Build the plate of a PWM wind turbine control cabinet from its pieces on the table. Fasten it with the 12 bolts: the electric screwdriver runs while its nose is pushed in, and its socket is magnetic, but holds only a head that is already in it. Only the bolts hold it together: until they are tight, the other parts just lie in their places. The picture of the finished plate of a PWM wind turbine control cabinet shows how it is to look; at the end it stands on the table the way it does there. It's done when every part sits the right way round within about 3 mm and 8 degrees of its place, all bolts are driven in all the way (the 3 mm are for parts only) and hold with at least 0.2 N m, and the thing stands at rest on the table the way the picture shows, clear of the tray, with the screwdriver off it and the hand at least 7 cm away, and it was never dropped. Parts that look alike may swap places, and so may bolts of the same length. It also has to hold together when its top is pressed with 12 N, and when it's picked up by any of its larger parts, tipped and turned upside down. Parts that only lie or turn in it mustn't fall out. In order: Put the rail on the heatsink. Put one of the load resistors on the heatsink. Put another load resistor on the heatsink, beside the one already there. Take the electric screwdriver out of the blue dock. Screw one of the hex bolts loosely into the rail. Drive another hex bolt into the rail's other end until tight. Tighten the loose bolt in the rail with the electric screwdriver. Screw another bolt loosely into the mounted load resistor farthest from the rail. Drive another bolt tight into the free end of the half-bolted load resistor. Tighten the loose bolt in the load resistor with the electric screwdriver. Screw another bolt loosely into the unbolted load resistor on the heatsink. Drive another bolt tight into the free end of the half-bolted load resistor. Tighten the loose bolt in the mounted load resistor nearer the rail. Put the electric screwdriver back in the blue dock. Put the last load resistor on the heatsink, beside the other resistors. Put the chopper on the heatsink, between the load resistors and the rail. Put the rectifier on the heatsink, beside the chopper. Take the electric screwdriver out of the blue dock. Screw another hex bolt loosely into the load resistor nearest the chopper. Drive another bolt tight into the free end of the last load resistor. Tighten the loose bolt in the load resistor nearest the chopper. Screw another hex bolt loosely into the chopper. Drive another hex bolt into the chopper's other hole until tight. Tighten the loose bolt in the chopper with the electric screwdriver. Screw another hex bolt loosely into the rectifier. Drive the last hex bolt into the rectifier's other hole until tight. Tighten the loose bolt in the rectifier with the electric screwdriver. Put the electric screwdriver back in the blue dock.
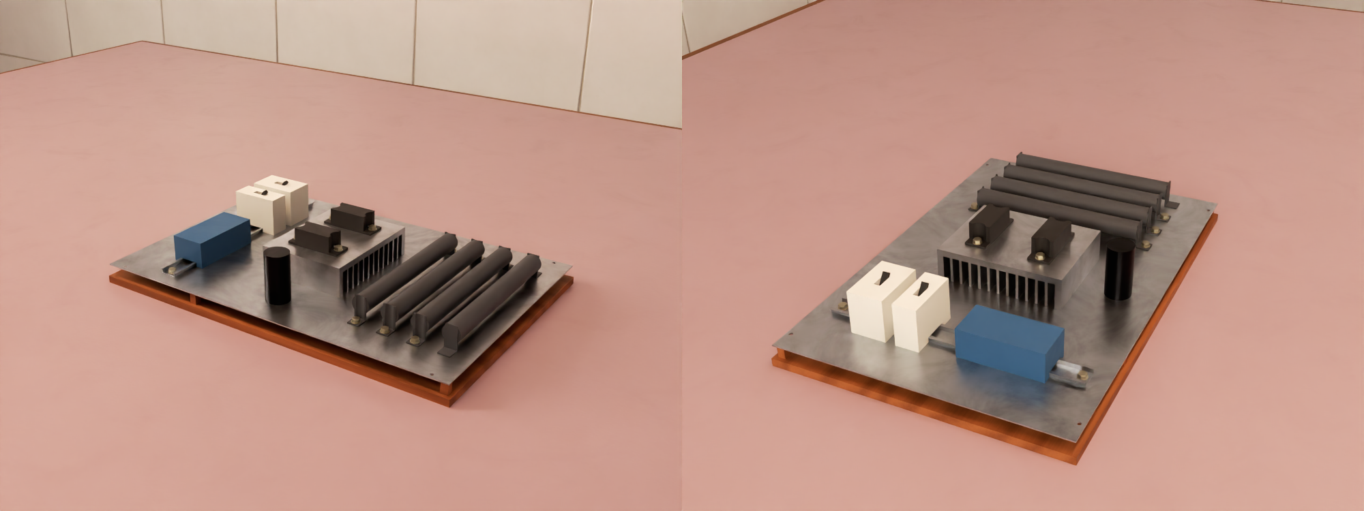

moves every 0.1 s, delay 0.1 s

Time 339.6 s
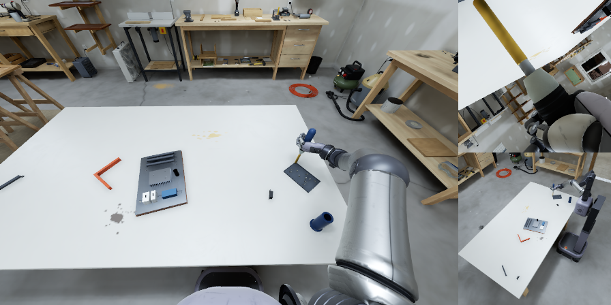C550 R590634383502506600402519501000t514556598i517560604m504532602r490544601e578574295 E500550

R491502488497486490500
R490503485496483488500r500501501
R489504483495481487500r500501500
R488504483495479486500
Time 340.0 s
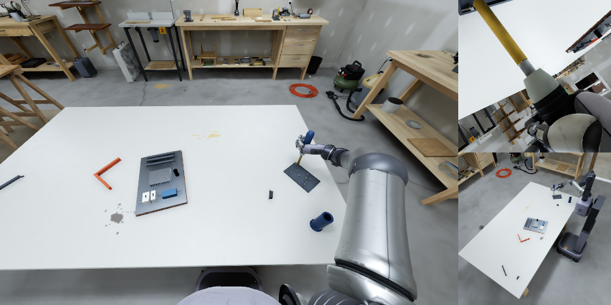C550 R587635380490509599405528488000t514556598i517560604m504531601r490545602e577574295 E500550

R487504483495479486500
R487505483495479485500t502513492m500497498r500499499
R487504483495479485500r500498499
R488504483495479485500r500497499
